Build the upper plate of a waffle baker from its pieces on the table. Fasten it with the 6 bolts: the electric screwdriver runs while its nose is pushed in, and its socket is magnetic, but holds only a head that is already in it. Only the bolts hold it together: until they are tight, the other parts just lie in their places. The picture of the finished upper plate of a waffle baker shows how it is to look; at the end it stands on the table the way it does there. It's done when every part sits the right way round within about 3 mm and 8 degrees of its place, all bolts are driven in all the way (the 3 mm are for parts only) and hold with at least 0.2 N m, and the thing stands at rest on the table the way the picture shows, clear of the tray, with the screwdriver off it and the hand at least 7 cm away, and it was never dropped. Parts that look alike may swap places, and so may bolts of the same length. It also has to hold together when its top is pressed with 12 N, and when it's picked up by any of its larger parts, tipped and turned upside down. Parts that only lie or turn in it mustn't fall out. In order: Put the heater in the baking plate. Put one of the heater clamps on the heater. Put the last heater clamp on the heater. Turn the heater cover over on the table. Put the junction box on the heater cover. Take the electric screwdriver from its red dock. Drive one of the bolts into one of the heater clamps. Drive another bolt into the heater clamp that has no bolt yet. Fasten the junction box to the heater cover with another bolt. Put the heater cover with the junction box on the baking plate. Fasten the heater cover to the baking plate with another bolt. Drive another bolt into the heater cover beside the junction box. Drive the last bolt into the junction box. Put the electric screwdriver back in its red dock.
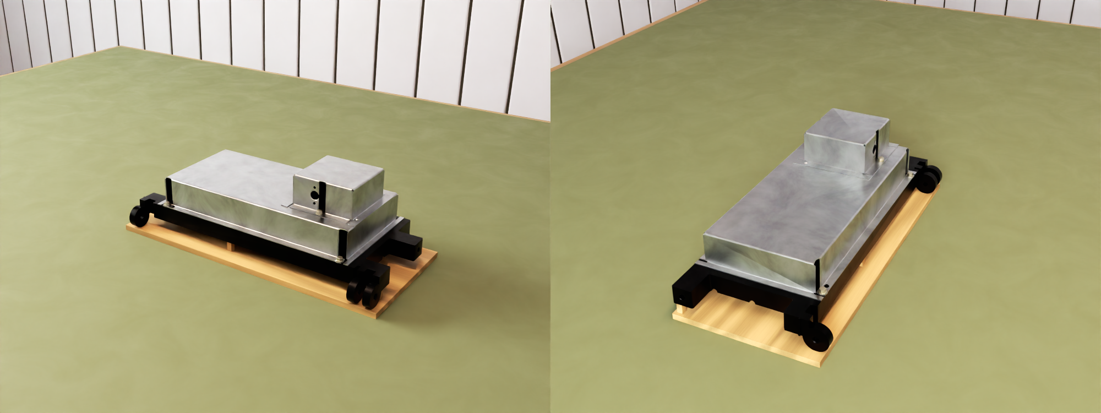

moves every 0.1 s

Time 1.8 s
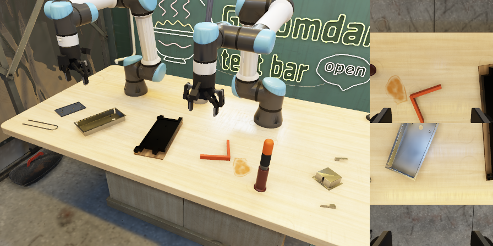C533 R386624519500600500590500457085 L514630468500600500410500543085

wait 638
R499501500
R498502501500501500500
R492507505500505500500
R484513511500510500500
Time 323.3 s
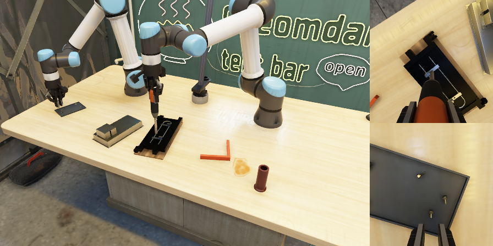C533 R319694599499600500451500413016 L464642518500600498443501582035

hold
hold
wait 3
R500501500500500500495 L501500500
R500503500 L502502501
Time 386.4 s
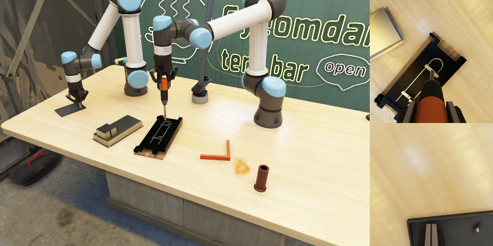C533 R347698603499600500420499440000 L473642547499600501591501542035

hold
hold
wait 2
R500500500
R500499500500500500516
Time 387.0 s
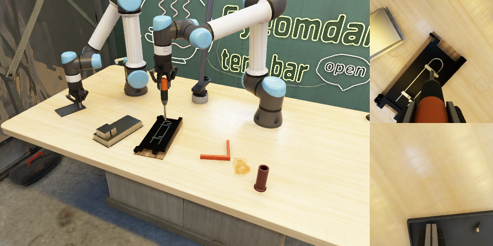C533 R347698603499600500420500440000 L473642547499600501591501542035

R500494501
R499488502
R496486503
R495489504500500499500
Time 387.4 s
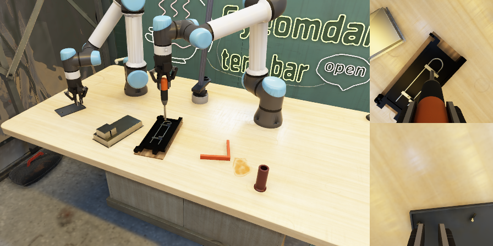C533 R346693604499600500420499440016 L473642547499600501591501542035

R496494504
R498499502
R499502501500500500500
hold
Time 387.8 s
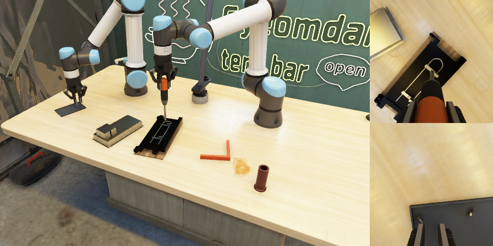C533 R345693605500600500420500440016 L473642547499600501591501542035

hold
hold
hold
hold
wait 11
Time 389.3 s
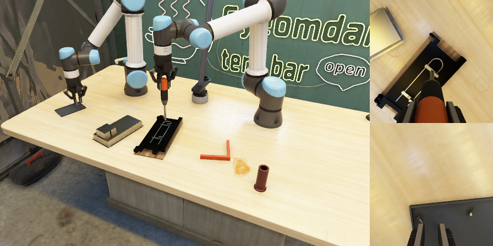C533 R345693605500600500420500440016 L473642547499600501591501542035

hold
hold
hold
hold
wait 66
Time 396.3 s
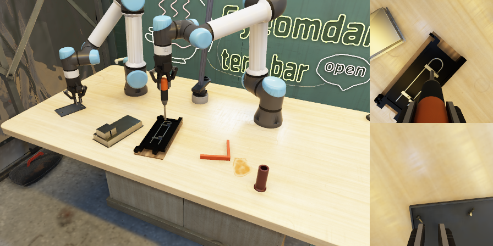C533 R345693605500600500420500440016 L473642547499600501591501542035

hold
hold
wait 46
R499499501500498500500
R496497504500495500500
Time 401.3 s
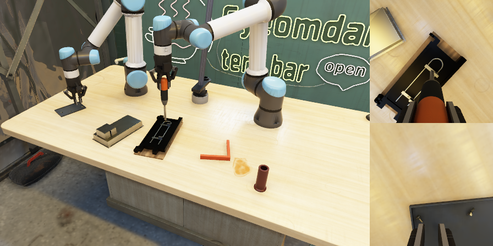C533 R345693605500600500421500439016 L473642547499600501591501542035

R490494512500487500500
R485492519500479500500
R482492521500476500500
R484495517500479500500
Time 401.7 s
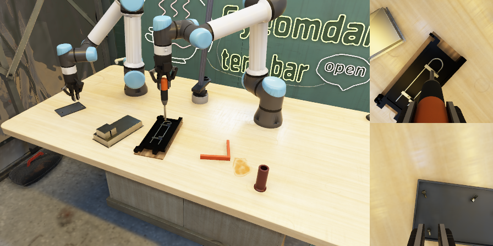C533 R339690612500600500440500420016 L473642547498600501591501542035

R490500511500486500500
R495503506501494500500
R497502502501498500500
hold
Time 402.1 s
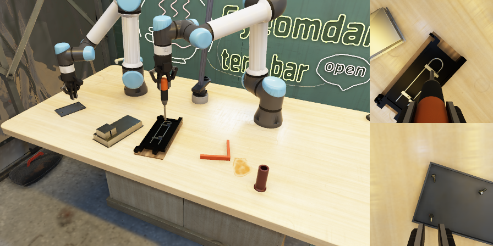C533 R336690615500600500451500413016 L473642547499600501591501542035

hold
hold
hold
hold
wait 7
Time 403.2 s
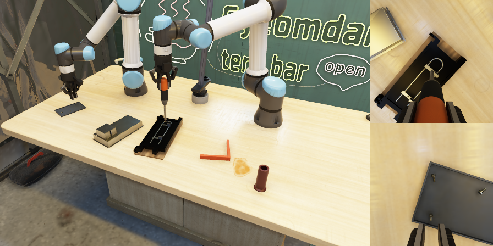C533 R336690615500600500451500413016 L473642547499600501591501542035

hold
hold
hold
hold
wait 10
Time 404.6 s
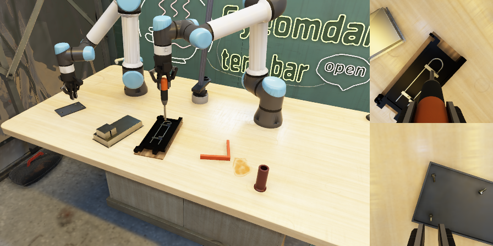C533 R336690615500600500451500413016 L473642547499600501591501542035

hold
hold
hold
hold
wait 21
